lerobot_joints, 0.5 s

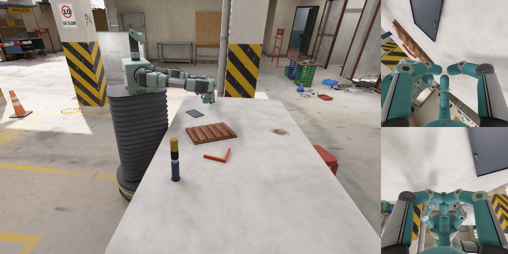R joints 85 38 -98 91 -95 54 81, 574 -87 96, 17 54 -82, -70 66 29, 0, tips 0 -9 132, 7 3 130, -7 3 130. L joints 73 9 -78 42 -86 89 68, 589 -49 77, -23 -71 -66, 21 63 -75, 12, tips 0 14 132, 12 -7 133, -12 -7 132. Torso joints 318. Base. Camera -172 -1520 702, 33 82 -47, 93 -38 0
{"right_j1.pos": 84.5, "right_j2.pos": 37.8, "right_j3.pos": -97.7, "right_j4.pos": 91.2, "right_j5.pos": -94.8, "right_j6.pos": 54.1, "right_j7.pos": 80.7, "right_grip.pos": 0, "right_thumb_x.pos": 0.0, "right_thumb_y.pos": -9.3, "right_thumb_z.pos": 131.7, "right_index_x.pos": 7.2, "right_index_y.pos": 2.6, "right_index_z.pos": 130.4, "right_middle_x.pos": -6.9, "right_middle_y.pos": 3.2, "right_middle_z.pos": 130.5, "left_j1.pos": 72.7, "left_j2.pos": 8.9, "left_j3.pos": -78.1, "left_j4.pos": 42.2, "left_j5.pos": -85.6, "left_j6.pos": 88.8, "left_j7.pos": 68.1, "left_grip.pos": 8, "left_thumb_x.pos": 0.0, "left_thumb_y.pos": 14.0, "left_thumb_z.pos": 132.3, "left_index_x.pos": 11.8, "left_index_y.pos": -7.0, "left_index_z.pos": 132.8, "left_middle_x.pos": -12.4, "left_middle_y.pos": -7.1, "left_middle_z.pos": 132.4, "t1.pos": 317.8, "forward.pos": 0.0, "left.pos": 0.0, "turn_left.pos": 0.0}

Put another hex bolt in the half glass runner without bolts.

{"right_j1.pos": 86.2, "right_j2.pos": 41.1, "right_j3.pos": -98.8, "right_j4.pos": 91.6, "right_j5.pos": -94.3, "right_j6.pos": 57.6, "right_j7.pos": 76.8, "right_grip.pos": 0, "right_thumb_x.pos": 0.0, "right_thumb_y.pos": -7.9, "right_thumb_z.pos": 130.8, "right_index_x.pos": 4.2, "right_index_y.pos": 1.5, "right_index_z.pos": 128.3, "right_middle_x.pos": -4.4, "right_middle_y.pos": 2.0, "right_middle_z.pos": 128.8, "left_j1.pos": 74.1, "left_j2.pos": 10.3, "left_j3.pos": -78.9, "left_j4.pos": 44.2, "left_j5.pos": -86.3, "left_j6.pos": 89.9, "left_j7.pos": 68.2, "left_grip.pos": 8, "left_thumb_x.pos": 0.0, "left_thumb_y.pos": 14.2, "left_thumb_z.pos": 132.4, "left_index_x.pos": 11.6, "left_index_y.pos": -7.0, "left_index_z.pos": 132.9, "left_middle_x.pos": -12.5, "left_middle_y.pos": -7.3, "left_middle_z.pos": 132.4, "t1.pos": 317.8, "forward.pos": 0.0, "left.pos": 0.0, "turn_left.pos": 0.0}
